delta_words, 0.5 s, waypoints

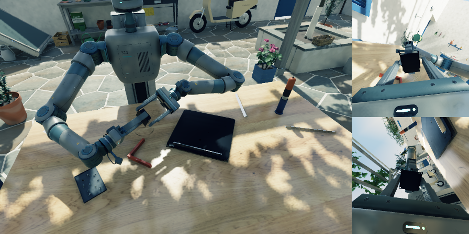R -161 544 642, 69 -10 72, -36 81 46, 68. L -153 542 652, -69 11 -72, -63 -57 52, 80. Base. Camera 743, -2 64 76, 100 3 0

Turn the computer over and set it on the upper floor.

R right 0 tipaway 0 close 10 L right 0 close 35 B500500500
